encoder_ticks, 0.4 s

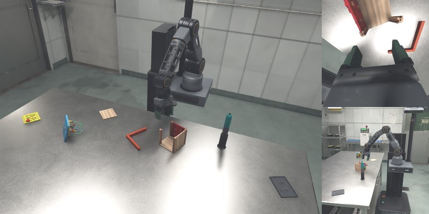R joints 101 25 113 19 37 93, 11 -436 144, 17 -15 -97, -48 -87 5, 77. Torso joints 480. Base. Camera 321 -1443 872, -26 80 -54, 94 34 5
3198,2327,3339,2268,2468,3103,77,480,0,0,2048

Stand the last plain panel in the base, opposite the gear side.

3297,2411,3307,2126,2456,3214,94,480,0,0,2048
